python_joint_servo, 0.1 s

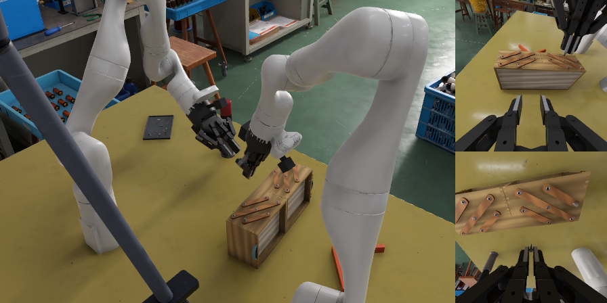R joints 19 24 -37 104 3 42 37, 340 57 212, -1 33 -95, -100 0 1, 6. L joints -6 37 19 120 -62 77 -29, 413 197 170, -2 -83 -55, -99 -7 14, 30. Camera -348 -544 945, 57 56 -60, 68 -73 -4
right.servo_j([0.326, 0.425, -0.639, 1.809, 0.052, 0.727, 0.642])
right.gripper.move(0.006)
left.servo_j([-0.097, 0.645, 0.330, 2.087, -1.086, 1.352, -0.502])
left.gripper.move(0.030)

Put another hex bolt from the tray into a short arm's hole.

right.servo_j([0.333, 0.348, -0.672, 1.955, 0.015, 0.643, 0.610])
left.servo_j([-0.099, 0.649, 0.400, 1.984, -0.973, 1.372, -0.690])
